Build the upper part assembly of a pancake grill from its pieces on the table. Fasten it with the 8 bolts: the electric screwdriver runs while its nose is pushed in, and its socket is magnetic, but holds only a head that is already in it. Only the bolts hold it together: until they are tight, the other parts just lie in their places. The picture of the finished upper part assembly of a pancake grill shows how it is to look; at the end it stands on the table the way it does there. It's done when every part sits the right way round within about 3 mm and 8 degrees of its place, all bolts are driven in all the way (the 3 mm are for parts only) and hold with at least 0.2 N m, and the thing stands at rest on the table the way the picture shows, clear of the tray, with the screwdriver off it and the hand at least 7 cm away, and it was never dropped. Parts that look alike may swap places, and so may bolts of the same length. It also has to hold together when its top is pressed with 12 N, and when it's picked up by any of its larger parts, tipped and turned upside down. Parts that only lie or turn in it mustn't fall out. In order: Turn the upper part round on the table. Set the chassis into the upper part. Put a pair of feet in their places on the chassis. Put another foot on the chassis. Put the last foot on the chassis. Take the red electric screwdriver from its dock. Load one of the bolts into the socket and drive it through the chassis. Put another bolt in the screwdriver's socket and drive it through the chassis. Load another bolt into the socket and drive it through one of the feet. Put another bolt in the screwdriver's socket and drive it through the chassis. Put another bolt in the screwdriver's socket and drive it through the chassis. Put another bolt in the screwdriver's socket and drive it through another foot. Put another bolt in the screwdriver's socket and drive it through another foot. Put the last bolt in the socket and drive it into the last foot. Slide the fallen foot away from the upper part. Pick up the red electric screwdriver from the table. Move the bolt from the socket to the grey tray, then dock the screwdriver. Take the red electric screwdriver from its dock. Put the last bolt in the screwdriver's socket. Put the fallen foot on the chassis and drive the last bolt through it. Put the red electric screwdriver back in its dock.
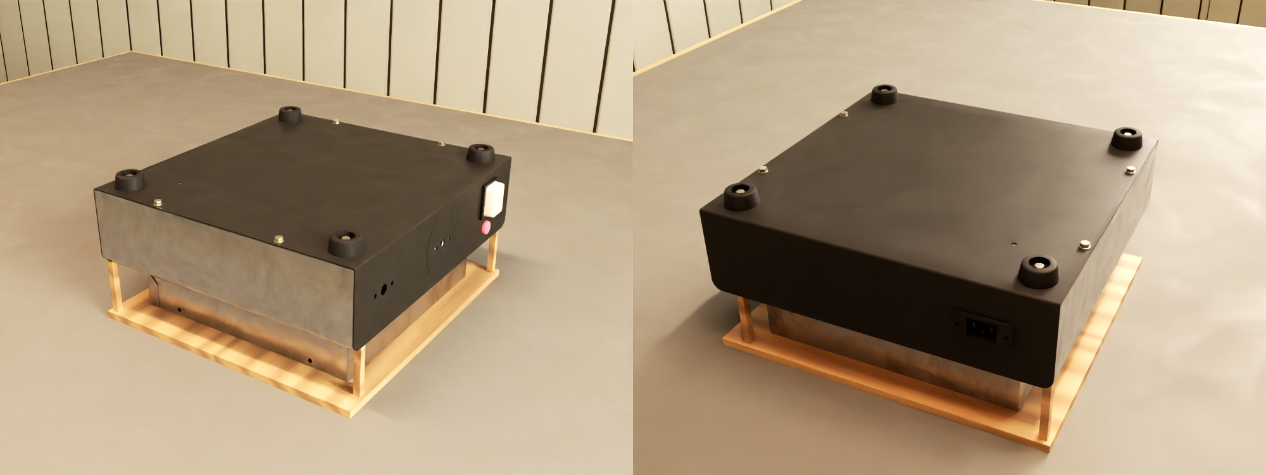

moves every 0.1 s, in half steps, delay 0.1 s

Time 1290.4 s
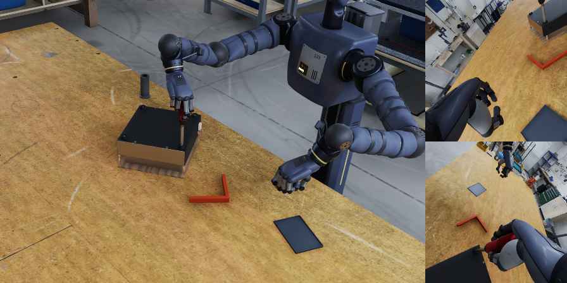C533 R490726631495600507546509412021t515530624i523566625m506566625r490543556l478542551e515707708 L569738549500600500599500512003t518466606i518440608m506457574r490460566l479461560e661713584

R498502499
hold
hold
Rt503533485i498483494m500486494
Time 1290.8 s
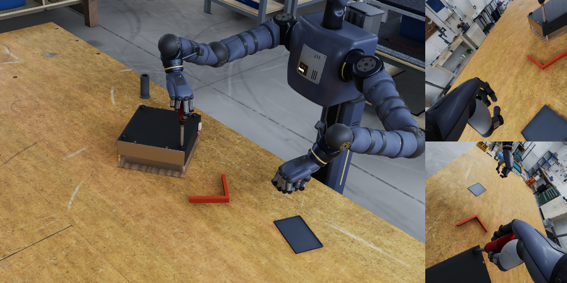C533 R489726631495600507546509412021t515530624i523566625m506566625r490543556l478542551e515707708 L569738549500600500599500512003t518466606i518440608m506457574r490460566l479461560e661713584

R500506500t504535484i498482494m500485494
R500510500
R498512499
hold
